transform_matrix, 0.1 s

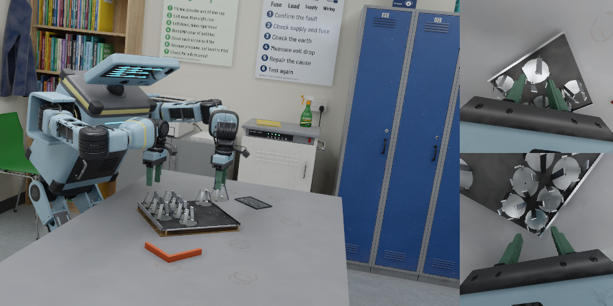R 392 -22 131, 1 1 -100, 27 -96 -1, 58. L 618 106 150, 0 1 -100, 27 -96 -1, 43. Base. Camera 1652 -1440 649, -54 82 -20, 82 56 11
right matrix: 0.962 0.271 0.008 0.392 0.271 -0.963 0.008 -0.022 0.010 -0.005 -1.000 0.131; gripper: 0.058
left matrix: 0.963 0.271 -0.003 0.618 0.271 -0.963 0.007 0.106 -0.001 -0.008 -1.000 0.150; gripper: 0.043
base: 0.000 0.000 0.000

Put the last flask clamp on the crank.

right matrix: 0.962 0.271 0.008 0.392 0.271 -0.963 0.008 -0.023 0.010 -0.005 -1.000 0.131
left matrix: 0.963 0.271 -0.001 0.620 0.271 -0.963 0.004 0.106 0.000 -0.004 -1.000 0.131; gripper: 0.033
